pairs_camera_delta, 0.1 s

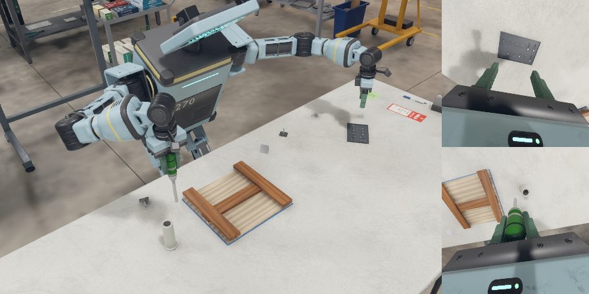R -152 61 1243, 5 80 60, -79 40 -47, 31. L 627 -205 1805, 4 80 60, -24 59 -77, 68. Base. Camera 1122, -4 -80 -60

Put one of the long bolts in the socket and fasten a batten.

R: position x=+0 y=-1 z=+0 grip=-31 | L: position x=+1 y=+10 z=+8 grip=+11
